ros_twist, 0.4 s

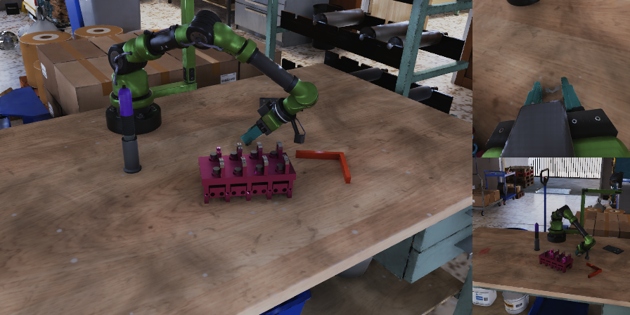R 300 235 29, -60 -37 -70, -53 85 0, 40. Camera 1270 -463 631, -72 49 -49, 55 84 2

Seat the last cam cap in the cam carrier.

twist: {linear: {x: 0.000, y: -0.001, z: -0.016}, angular: {x: 0.00, y: 0.00, z: 0.00}}
gripper: {position: 0.040}
